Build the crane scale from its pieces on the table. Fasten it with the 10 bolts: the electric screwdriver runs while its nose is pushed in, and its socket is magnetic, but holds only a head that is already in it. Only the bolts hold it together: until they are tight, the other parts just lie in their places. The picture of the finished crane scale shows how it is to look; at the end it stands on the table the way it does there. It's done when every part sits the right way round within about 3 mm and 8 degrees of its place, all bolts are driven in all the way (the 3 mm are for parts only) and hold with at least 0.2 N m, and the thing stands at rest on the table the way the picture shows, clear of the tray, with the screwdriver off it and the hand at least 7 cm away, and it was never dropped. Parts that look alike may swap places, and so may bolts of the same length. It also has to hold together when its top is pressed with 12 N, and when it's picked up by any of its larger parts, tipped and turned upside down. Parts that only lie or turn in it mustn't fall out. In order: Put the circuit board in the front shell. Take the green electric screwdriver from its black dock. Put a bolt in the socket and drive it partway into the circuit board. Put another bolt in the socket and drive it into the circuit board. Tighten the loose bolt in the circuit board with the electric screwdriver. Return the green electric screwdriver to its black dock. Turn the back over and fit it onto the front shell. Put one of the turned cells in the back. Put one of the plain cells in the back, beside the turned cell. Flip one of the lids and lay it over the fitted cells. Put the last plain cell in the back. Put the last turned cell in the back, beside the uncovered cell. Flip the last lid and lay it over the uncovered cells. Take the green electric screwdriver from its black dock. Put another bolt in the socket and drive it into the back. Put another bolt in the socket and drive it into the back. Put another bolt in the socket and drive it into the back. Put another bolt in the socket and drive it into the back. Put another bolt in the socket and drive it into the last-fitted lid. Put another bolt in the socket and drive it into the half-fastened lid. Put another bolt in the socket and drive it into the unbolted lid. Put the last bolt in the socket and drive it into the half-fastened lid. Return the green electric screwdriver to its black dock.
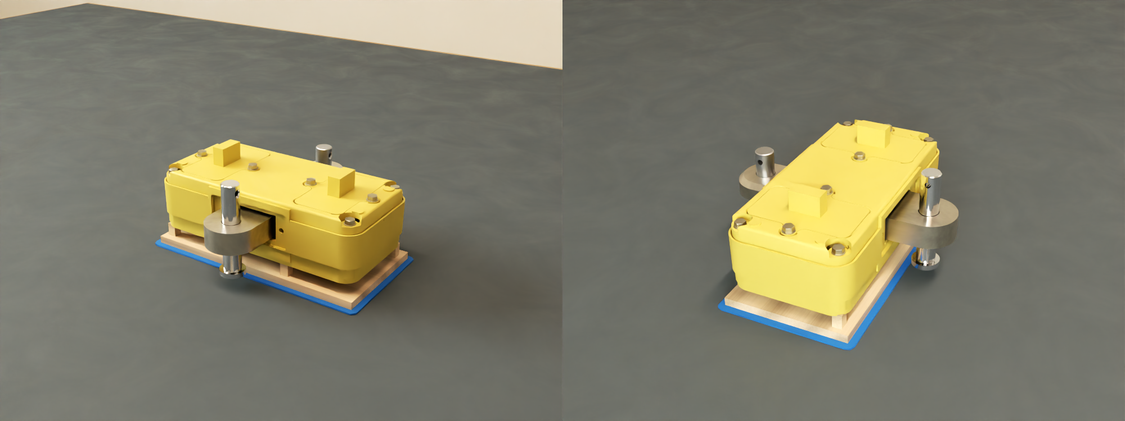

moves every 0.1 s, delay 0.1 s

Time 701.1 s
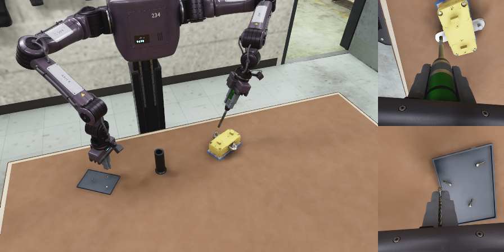C540 R416731458499600503461502408002e364618487 L537693508463592489530500405029e578611588

R542491526500487494500 L492500494494500517500
R542491526501487494500 L492502494494499517500
R543492525501487495500 L492503494495499517500
R544492524500488495500 L492504494495500517500
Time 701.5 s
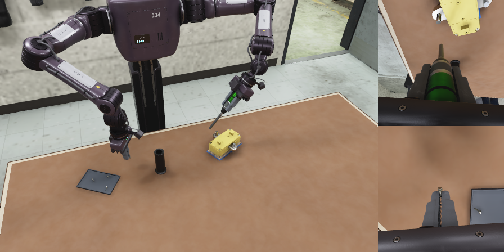C540 R435728469506600504480505402002e370618485 L534694505441578481531500405029e578616591

R544491523500488495500 L492505493494500516500
R544492522500487494500 L492505494494500516500
R544494520500487494500 L492505494495500516500
R545494517499488494500 L491505495496500513500
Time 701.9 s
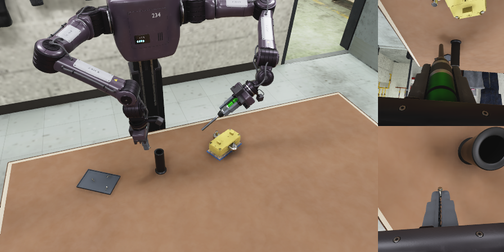C540 R455724479512599506500506400002e381619482 L531696502423559476530500405029e578619591

R546495514499488494500 L490504496496499510500
R547495511498487494500 L490504496497499507500
R547496510498487495500e538500500 L489504497
R542496508498490495500 L488504497500500501500e500502490
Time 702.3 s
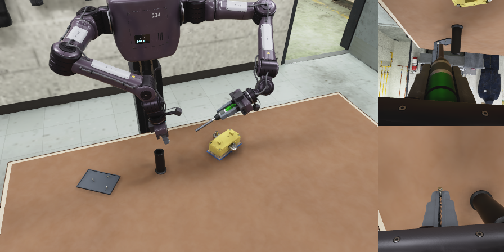C540 R475723485519598507520503402002e395621480 L527699499415544472531500405029e578623588

R534494507499493496500 L490503498
R524493505 L493500498
R513495505500499499500
R506495503
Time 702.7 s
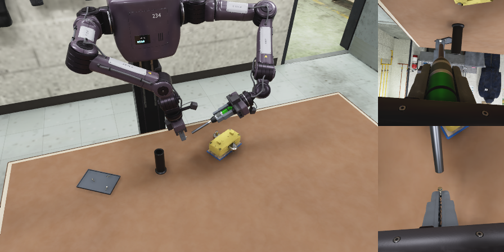C540 R491721488523597508531501405002e407620481 L524701498414543472531501405029e578623585

hold
R499499501
L499499501
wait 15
L498500501
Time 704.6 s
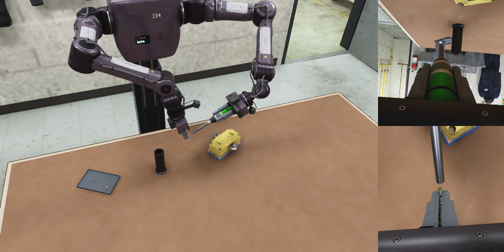C540 R493720489524597508531500405002e409619481 L523701498414543472531501405029e578624585

L496502500
L495503500
L495503501
L496503501
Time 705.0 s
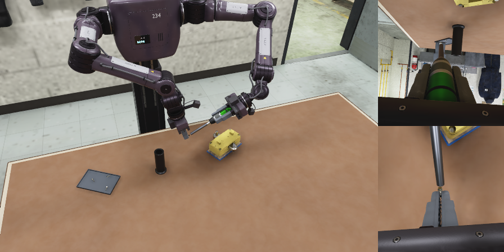C540 R493720489524597508531500405002e409619481 L522702498414543472531501405029e578624585

L497501501
hold
hold
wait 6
L496499500
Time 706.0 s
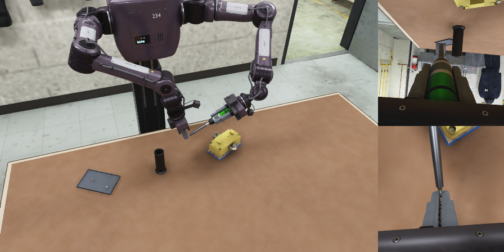C540 R493720489524597508531500405002e409619481 L522703498414543472531501405029e578624584

L494500499
L494501499
L494501499
L493502499
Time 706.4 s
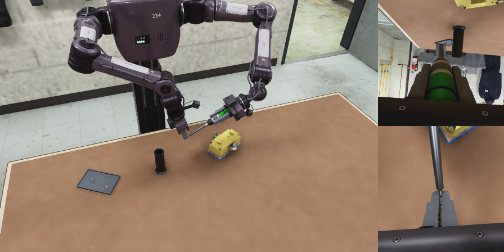C540 R493720488523597508531500405002e409619481 L520704497414544473531501405029e578625583

R502497502 L493501500
hold
hold
hold
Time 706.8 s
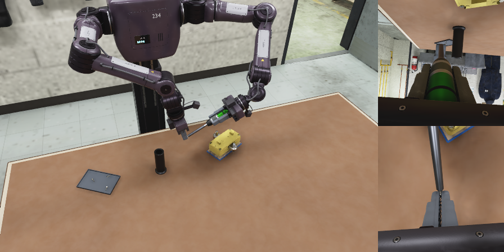C540 R492720488523597508531500405002e409619481 L519704497414544472531500405029e578625583

hold
L496500500
hold
hold
hold
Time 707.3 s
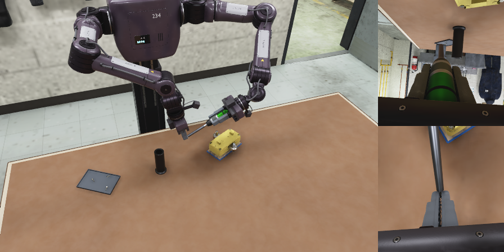C540 R492720488523597508531500405002e409619481 L519704497414544473531501405029e578625583

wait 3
R502498502500500499515
R502498502500500499507 L499499502
L501498503
L500498503
L500498502
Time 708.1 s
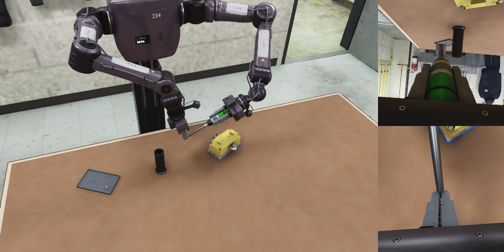C540 R493720488523597508531500405007e409619481 L520704497414543472531500405029e578625583

R499499501
hold
hold
hold
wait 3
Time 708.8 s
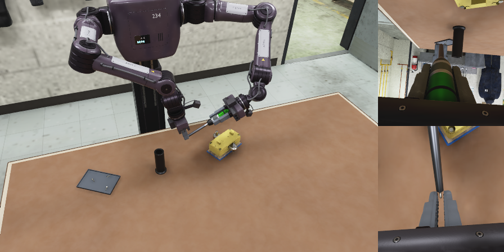C540 R493720489524597508531500405008e409619481 L520704497414543472531501405029e578625583

hold
hold
hold
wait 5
L500498502
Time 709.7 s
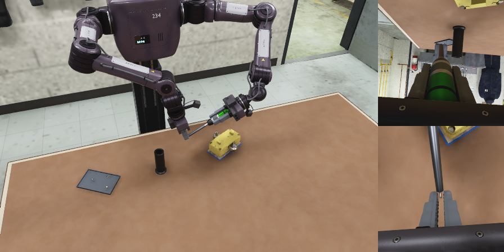C540 R493720489524597508531500405008e409619481 L520704497414543472531501405029e578625584

L505495503
L509491503500500498500
L510488501502500493500
R496499500501503500500 L506486497504500486500
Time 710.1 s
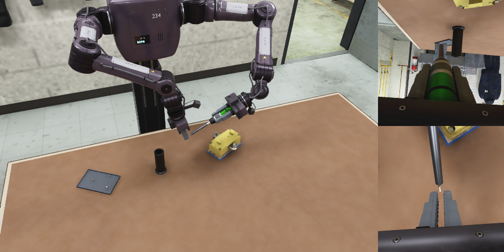C540 R493720489524597508531500405008e409619481 L523702498415546473531500405029e578624585

R487500498502513501500 L501483491507500478500
R478501495504523502500 L497482487509501473500e497475475
R472501494506531503500 L496483486510501470500
R469500494507536503500 L496487486510500469500
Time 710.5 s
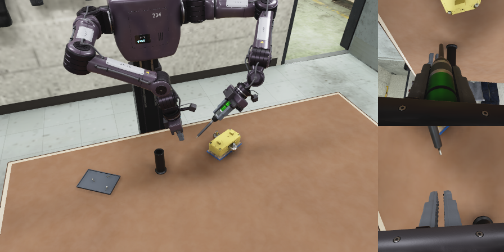C540 R487720487523597507506505400008e404620480 L524695494436574480531500405029e578616582

R468501494507537503500 L498491488510500469500e482470450
R469500493506537504500 L499493488509500470500
R468502494507537504500 L499495487509500470500
R469501493507537503500 L498497488508500474500
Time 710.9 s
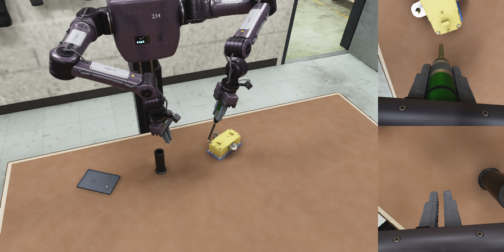C540 R474720484521598504451514414008e391625480 L525692488477597493531500405029e571604562

R469502492506537503500 L498503493505500484500
R470502492506537503500 L498508498502500494500
R471502492506537503500
R471502491506537503500
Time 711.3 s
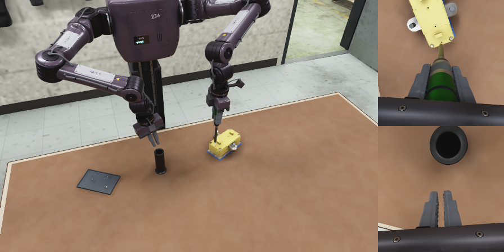C540 R460722480519598503412518455008e379628482 L524694485497600500531501405029e561598547

R471502489505537503500
R470504487505537502500e481502507 L499499501500500499500
R471505485505537502500 Le496497496
R471505484505538502500
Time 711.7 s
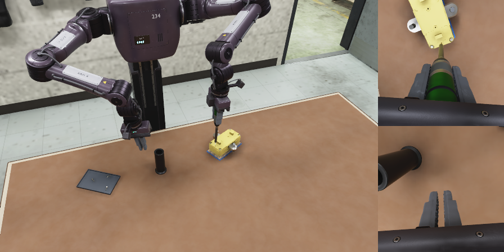C540 R447723474516599501402516511008e369630486 L524695485497600500531500405029e560599546

R473504484504538502500
R474504486504537502500
R474503486504537502500
R473503486503537501500
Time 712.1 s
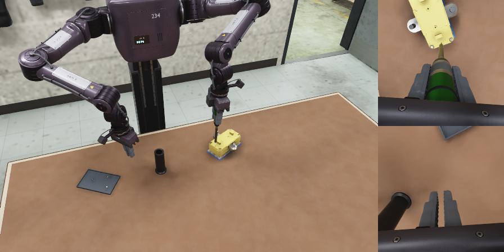C540 R435725467513599500424510564008e361631490 L524695485497600500531501405029e560598546

R473504486503537501500
R472504485503538501500
R471505484503538501500
R471505484503537501500e492500505
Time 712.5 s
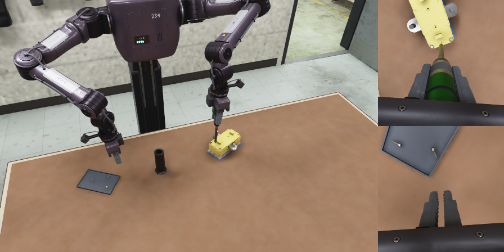C540 R423727460511599497471506596008e355633494 L524695485497600500531500405029e560598546

R471505485502537500500
R472504486502538500500
R472504486502538501500
R473504487502536501500
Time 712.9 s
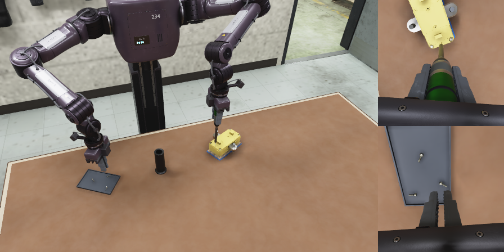C540 R410730453508600496529501596008e350633497 L524694485497600500531500405029e560598546

R476506488502534501500
R480508490501528500500
R488511495500516500500
R496512499
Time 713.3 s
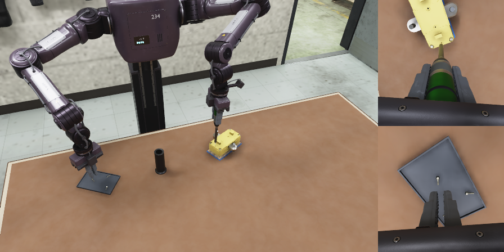C540 R400733447506600495568500573008e348635499 L524695485497600500531500405029e560598546

R500507501
hold
hold
R501498502500500500500
hold
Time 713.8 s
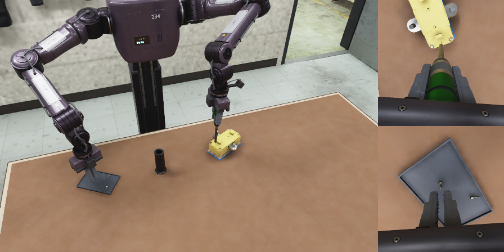C540 R400736447505600495570500572008e349636499 L524695485497600500531500405029e560598546

hold
hold
R500499501
hold
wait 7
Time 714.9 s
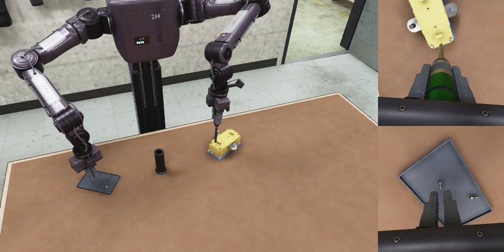C540 R400736447505600495569500572008e349636499 L524695485497600500531500405029e560598546

hold
hold
hold
hold
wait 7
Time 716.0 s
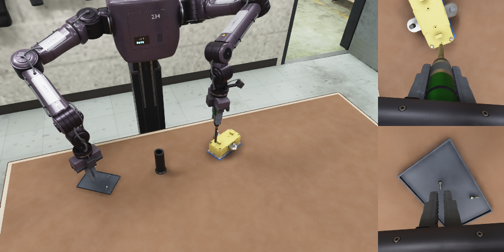C540 R400736447505600495569500572008e349636499 L524695485497600500531500405029e560598546

hold
hold
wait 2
L501501501
L501504501
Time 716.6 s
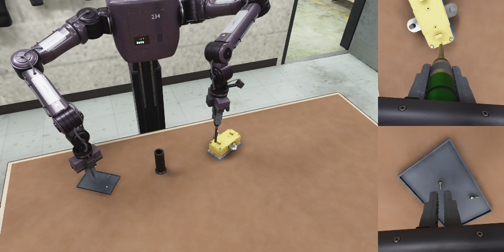C540 R400736447505600495569500572008e349636499 L524695485497600500531500405029e560598546

L501504501
L501503500
hold
L500500502
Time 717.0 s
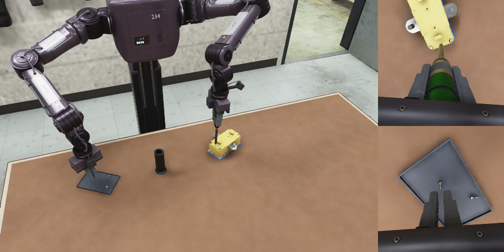C540 R400736447505600495569500572008e349636499 L524697485497600500531500405029e560599546

hold
hold
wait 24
L500501502
L500503502
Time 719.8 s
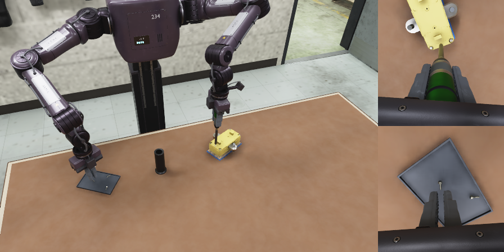C540 R400736447505600495569500572008e349636499 L524697485497600500531500405029e560599546

L500504502
L500505501
L501504500
L500503501
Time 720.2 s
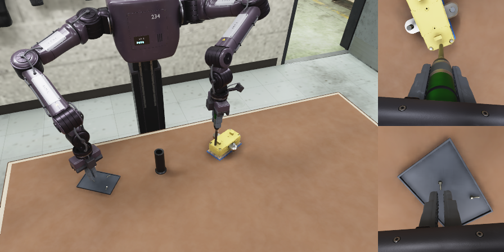C540 R400736447505600495569500572008e349636499 L524699485497600500531501405029e560600545

L500504502
L500504502
L501504502
hold
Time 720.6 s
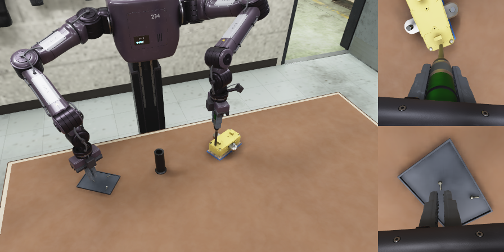C540 R400736448505600495569500572008e349636499 L524699485498600500531500405029e560601545

L501504502
hold
L500504501
hold
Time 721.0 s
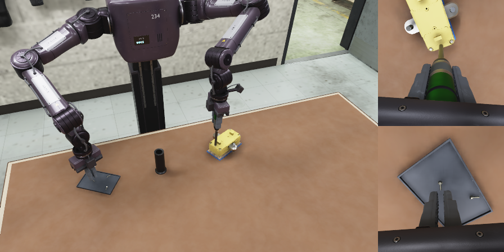C540 R400736447505600495569500572008e349636499 L524700485498600500531501405029e560601545

hold
hold
hold
L500503502
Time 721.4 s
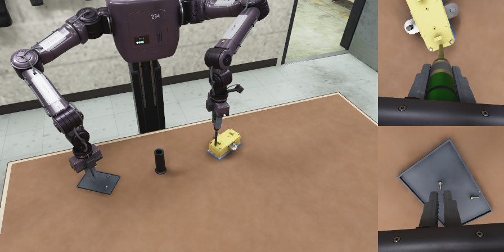C540 R400736447505600495569500572008e349636499 L524700485498600500531501405029e559601544

hold
hold
hold
hold
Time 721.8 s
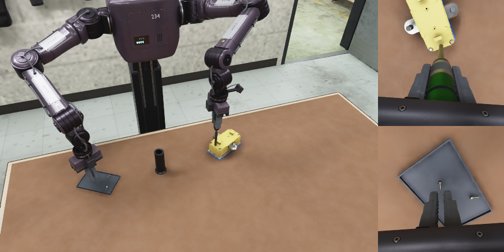C540 R400736447505600495569500572008e349636499 L524700485498600500531500405029e560601544

hold
hold
L501503501
hold
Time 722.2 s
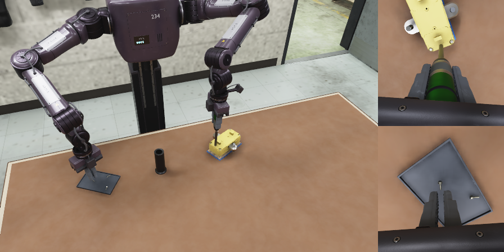C540 R400736447505600495569500572008e349636499 L524700485498600500531501405029e560601544

L501504502
hold
hold
hold
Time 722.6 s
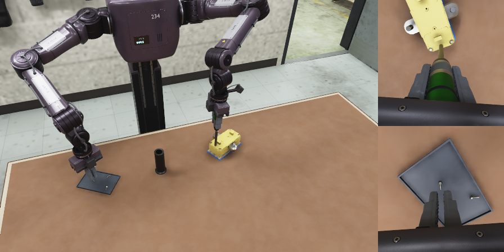C540 R400736447505600495569500572008e349636499 L524700485498600500531501405029e560601545

hold
L500504502
hold
hold
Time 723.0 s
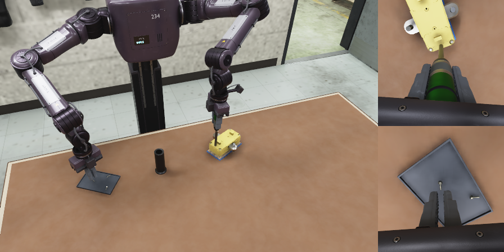C540 R400736447505600495569500572008e349636499 L524700485498600500531500405029e560601545

hold
L500504501
hold
L501504502
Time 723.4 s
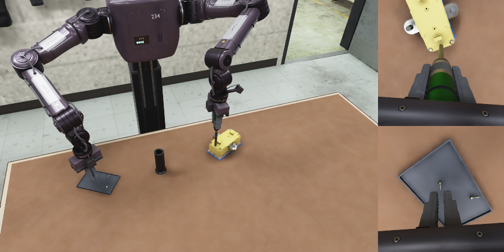C540 R400736447505600495569500572008e349636499 L524700485498600500531501405029e560601544

hold
hold
L500504502
hold
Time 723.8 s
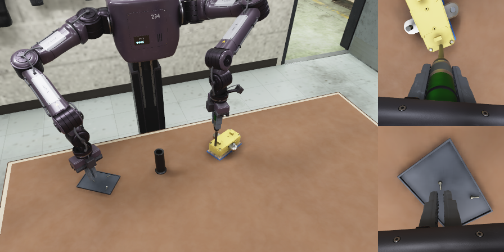C540 R400736447505600495569500572008e349636499 L524701485498600500531500405029e560601545

hold
L501504502
hold
hold
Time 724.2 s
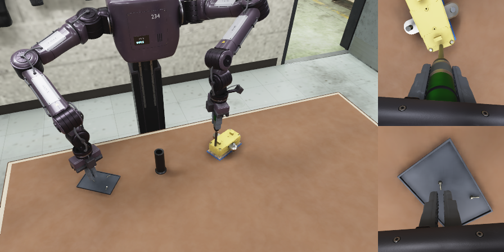C540 R400736447505600495569500572008e349636499 L524701485498600500531500405029e560601545

hold
hold
L500504502
hold
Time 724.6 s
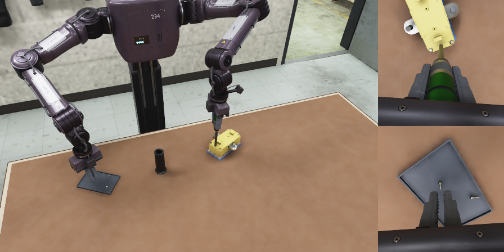C540 R400736447505600495569500572008e349636499 L524701485498600500531500405029e560602545

L500504502
hold
hold
hold
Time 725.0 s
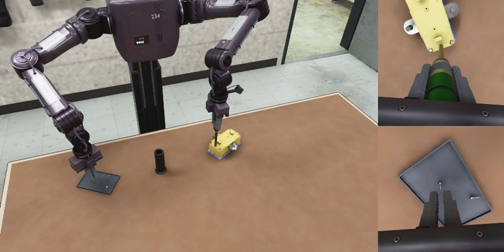C540 R400736447505600495569500572008e349636499 L524701485498600500531500405029e560602544

L500504502
hold
hold
L500505502
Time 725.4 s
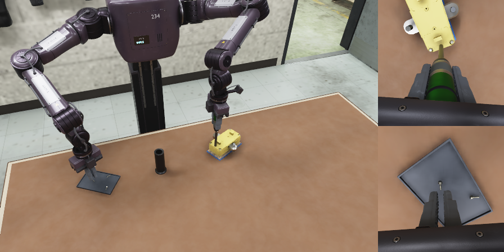C540 R400736448505600495569500572008e349636499 L524701485498600500531500405029e560602544

hold
hold
L501505502
hold
L501506502
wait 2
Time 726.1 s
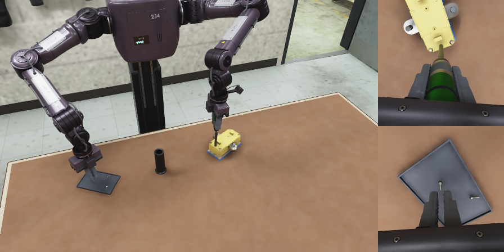C540 R400736448505600495569500572008e349636499 L524701485498600500531500405029e560602544

hold
hold
hold
hold
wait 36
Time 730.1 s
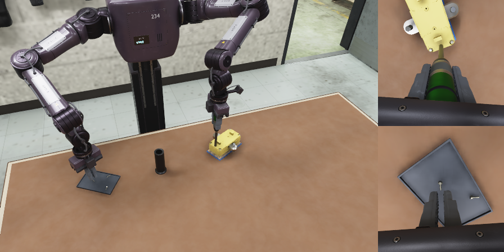C540 R400736447505600495569500572008e349636499 L524701485498600500531500405029e560602544

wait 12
R501501501 L501505502
R501506501500501500500 L501502502
R501509500500502500500e506501496 L501498502e500497500
R500510500 L501494501
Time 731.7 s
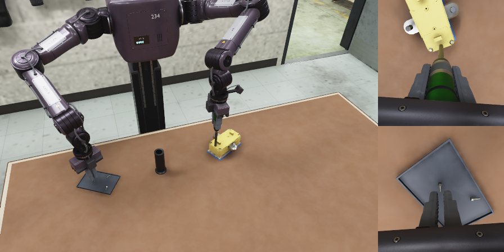C540 R400738447505600495570499571008e349637499 L524701485498600500531500405029e560602544

R500509500 L500491501
R499508501 L500483501
R499504501 L500479502
R500502502 L500483503
